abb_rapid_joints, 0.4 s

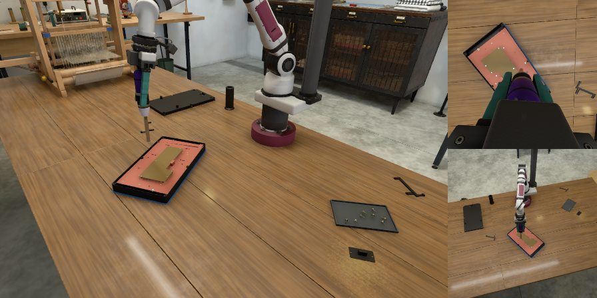R joints 17 26 86 -15 65 -26, 464 -132 230, 21 -3 -98, -17 -99 -1, 34. Camera 803 615 538, -57 -64 -52, -75 66 1
MoveAbsJ [16.8,26.3,86.0,-15.5,64.8,-25.9], vmax, fine, tool0;
g_MoveTo 34.4;

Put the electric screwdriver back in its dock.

MoveAbsJ [27.0,20.3,90.4,-17.2,67.3,-24.0], vmax, fine, tool0;
g_MoveTo 0.1;
